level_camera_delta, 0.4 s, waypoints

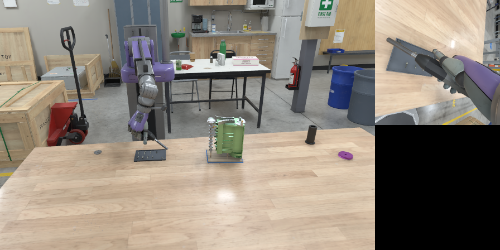R -229 575 1136, -7 88 47, -44 39 -81, 0, tips 66 96 79, 21 44 89, 5 35 83, -11 31 77, -27 39 73. Base. Camera 659, -1 42 91, 100 1 0

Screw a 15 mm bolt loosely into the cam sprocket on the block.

R484520524509531485500t499499501i500498495m500499495r500500496l500500498 B500500500
